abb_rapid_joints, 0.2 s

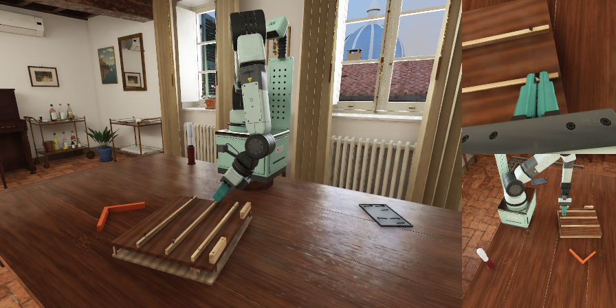R joints -31 53 8 121 -63 46 -7, 339 75 78, 14 -59 -80, -97 -24 1, 6. Camera 928 534 406, -80 -55 -24, -57 82 -1
MoveAbsJ [-30.7,52.8,7.7,120.5,-63.4,45.6,-6.8], vmax, fine, tool0;
g_MoveTo 6.0;

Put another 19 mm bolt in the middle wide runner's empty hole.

MoveAbsJ [-30.8,53.1,7.6,120.4,-63.5,45.5,-6.6], vmax, fine, tool0;
g_MoveTo 3.5;
